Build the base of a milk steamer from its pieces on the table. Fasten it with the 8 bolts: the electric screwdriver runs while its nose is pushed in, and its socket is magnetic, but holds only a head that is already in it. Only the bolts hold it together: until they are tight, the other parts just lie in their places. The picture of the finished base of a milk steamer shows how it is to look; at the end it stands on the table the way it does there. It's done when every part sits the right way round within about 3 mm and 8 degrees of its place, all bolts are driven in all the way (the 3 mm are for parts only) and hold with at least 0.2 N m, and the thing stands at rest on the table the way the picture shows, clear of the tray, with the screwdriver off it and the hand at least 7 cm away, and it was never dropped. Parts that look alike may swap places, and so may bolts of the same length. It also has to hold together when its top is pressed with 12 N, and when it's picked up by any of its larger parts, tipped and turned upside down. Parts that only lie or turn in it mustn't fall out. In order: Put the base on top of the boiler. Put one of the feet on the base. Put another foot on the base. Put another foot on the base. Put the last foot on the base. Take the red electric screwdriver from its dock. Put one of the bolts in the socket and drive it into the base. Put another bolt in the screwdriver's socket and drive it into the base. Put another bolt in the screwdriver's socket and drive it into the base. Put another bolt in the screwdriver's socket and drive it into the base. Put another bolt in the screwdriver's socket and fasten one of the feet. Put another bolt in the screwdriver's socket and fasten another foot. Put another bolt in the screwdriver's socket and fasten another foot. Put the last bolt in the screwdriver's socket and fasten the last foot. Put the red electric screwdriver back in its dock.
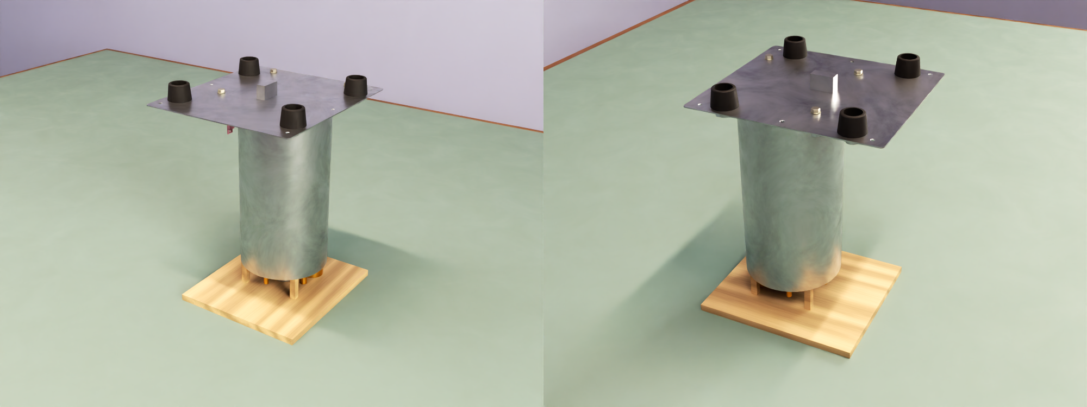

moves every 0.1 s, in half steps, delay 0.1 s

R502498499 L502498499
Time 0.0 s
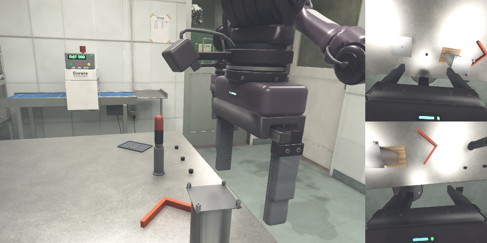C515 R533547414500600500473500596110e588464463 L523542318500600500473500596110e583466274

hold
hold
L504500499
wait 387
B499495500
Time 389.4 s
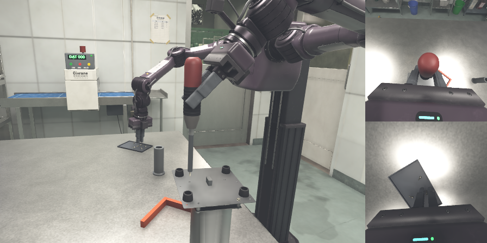C515 R451610549493599509577500564009e497504594 L506524367433574489484499599033e621483405

hold
hold
hold
hold
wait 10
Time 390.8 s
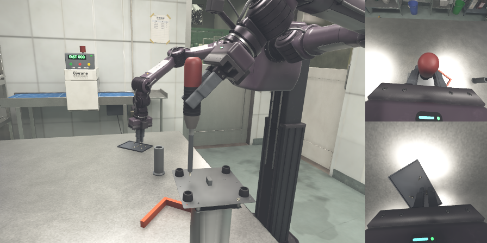C515 R451610549493599509577500564009e497504594 L506524367433574489484499599033e621483405

hold
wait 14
L503498505
L503502505
L503506505
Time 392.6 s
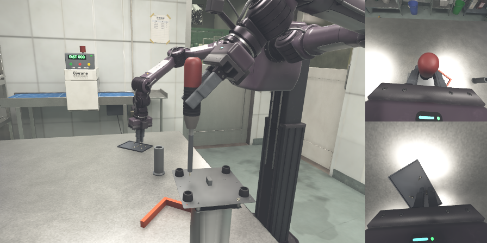C515 R451610549493599509577500564009e497504594 L506525367433574489484499599033e621483405

L503506505
L503504505
L503504505
L503504505
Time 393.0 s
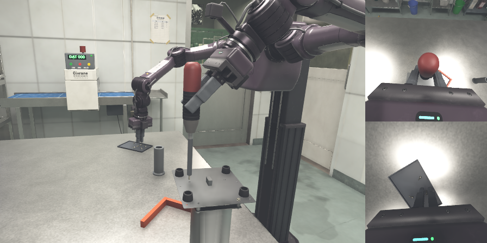C515 R451610549493599509577500564009e497504594 L506527368433574489484499599033e622483405

L505502505
L505500503
L503500503
L503502505
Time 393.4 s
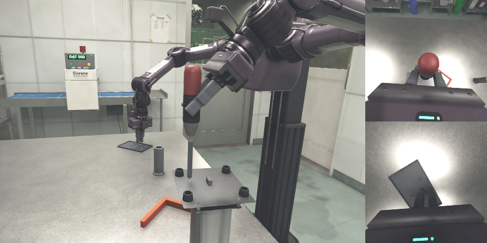C515 R451610549493599509577500564009e497504594 L506528368433574489484500599033e622483405

L503502505
L503500503
hold
L502498500
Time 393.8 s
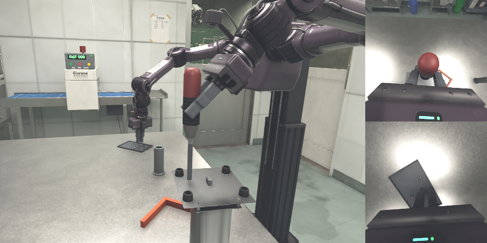C515 R451610549493599509577500564009e497504594 L506529368433574489484499599033e622483405

hold
L501498502
hold
L503498503
L503498503
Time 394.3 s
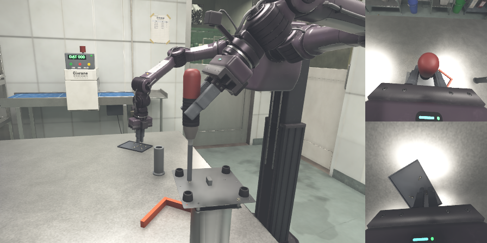C515 R451610549493599509577500564009e497504594 L506530367434574490484499599033e621483405

hold
hold
hold
hold
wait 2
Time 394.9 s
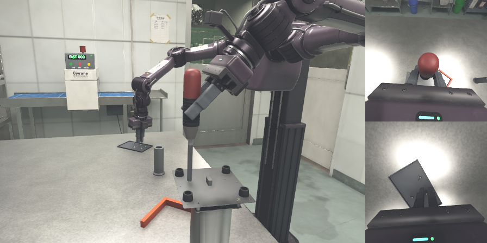C515 R451610549493599509577500564009e497504594 L506530367433574490484499599033e622483405

hold
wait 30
L501502502
L501504502
L501506502
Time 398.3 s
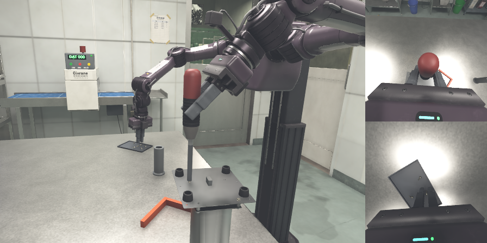C515 R451610549492599509577500564009e497504594 L506530367433574489484499599033e622483405

L500508502
hold
hold
L501506502
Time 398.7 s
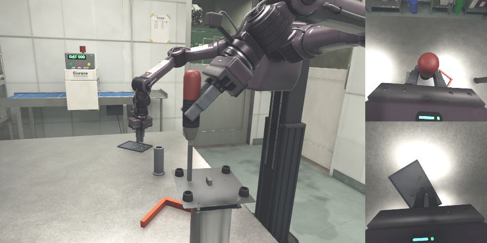C515 R451610549492599509577500564009e497504594 L506530367433574489484499599033e621483405

hold
hold
hold
hold
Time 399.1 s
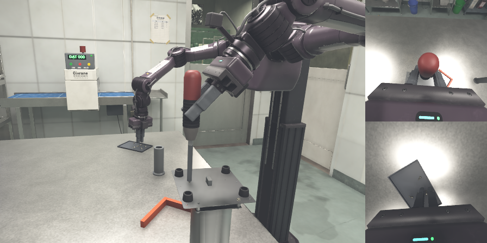C515 R452610549493599509577500564009e497504594 L506530367433574489484500599033e622483405

L501506502
hold
hold
L501506502
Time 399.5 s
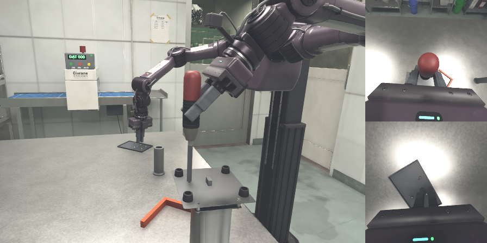C515 R451610549493599509577500564009e497504594 L506531367433574489484499599033e622483405

hold
hold
L501506502
hold
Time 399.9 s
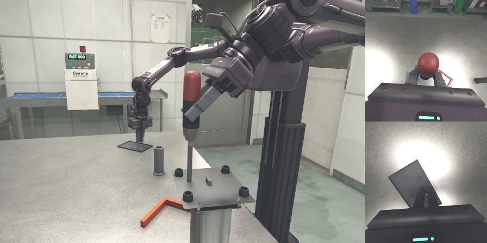C515 R451610549492599509577500564009e497504594 L506531367433574489484499599033e622483405

hold
L501506502
hold
hold
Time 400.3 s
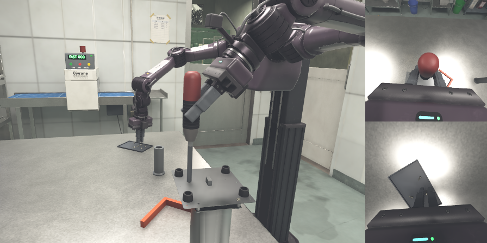C515 R451610549492599509577500564009e497504594 L506531367433574489484499599033e622483405

L501506502
hold
L501506502
hold
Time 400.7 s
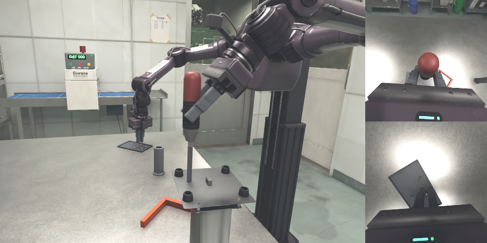C515 R451610549492599509577500564009e497504594 L506531367433574489484499599033e622483405

L501506502
hold
L501508502
hold
